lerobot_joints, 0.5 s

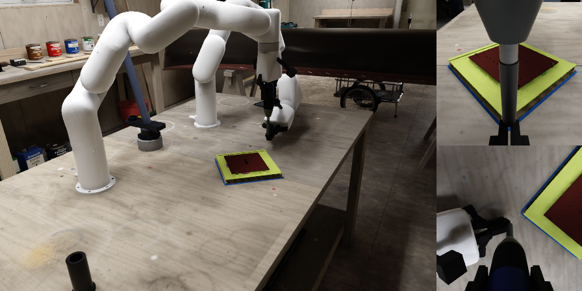R joints 43 36 17 68 -10 77 -112, 440 183 231, 0 1 -100, -16 -99 -1, 36. L joints -32 27 19 135 66 68 -157, 440 208 60, 1 -94 -35, -100 -1 0, 2. Camera 950 -951 555, -50 77 -39, 85 53 -4
{"right_j1.pos": 42.6, "right_j2.pos": 35.8, "right_j3.pos": 16.8, "right_j4.pos": 68.0, "right_j5.pos": -9.8, "right_j6.pos": 77.4, "right_j7.pos": -112.3, "right_grip.pos": 41, "left_j1.pos": -31.9, "left_j2.pos": 26.7, "left_j3.pos": 19.1, "left_j4.pos": 135.2, "left_j5.pos": 65.6, "left_j6.pos": 68.0, "left_j7.pos": -157.5, "left_grip.pos": 2}

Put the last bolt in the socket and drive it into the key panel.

{"right_j1.pos": 42.6, "right_j2.pos": 35.8, "right_j3.pos": 16.7, "right_j4.pos": 67.8, "right_j5.pos": -9.8, "right_j6.pos": 77.5, "right_j7.pos": -112.3, "right_grip.pos": 23, "left_j1.pos": -31.8, "left_j2.pos": 26.7, "left_j3.pos": 19.1, "left_j4.pos": 135.2, "left_j5.pos": 65.6, "left_j6.pos": 68.0, "left_j7.pos": -157.4, "left_grip.pos": 19}
